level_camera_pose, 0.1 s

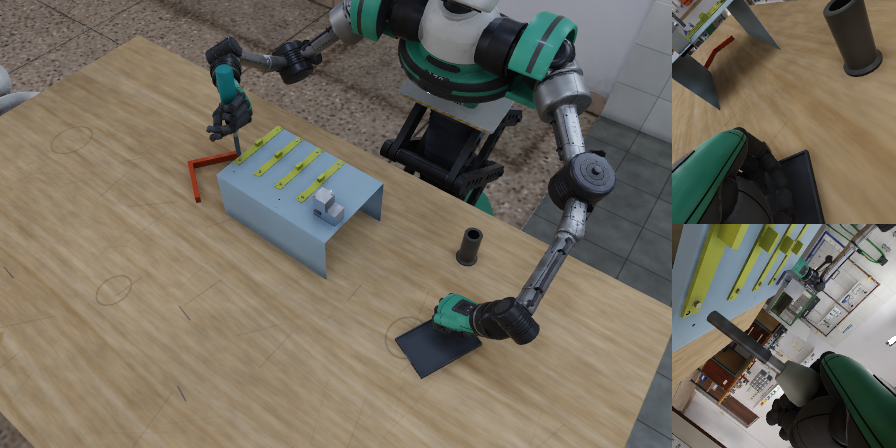R -250 752 829, -46 8 -89, 89 11 -45, 0, tips 15 53 119, 22 43 123, 5 36 118, -9 39 72, -22 38 69. L 232 1006 525, 0 100 0, 68 1 -73, 0, tips 18 -39 106, 19 -53 107, 7 -44 67, -10 -42 59, -21 -40 54. Base. Camera 1013, -1 78 62, 100 1 0
R438688457454508411589511455000t500500500i500500500m500500500r500500500l500500500 L558751381500600500568501427000t500500500i500500500m500500500r500500500l500500500 B500500500

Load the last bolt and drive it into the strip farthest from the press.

R438688457454509411589511455000t513523485i492481488m499496497r500501494l501502491 L558752381500600501568501427000t500499500i500502498r500500499
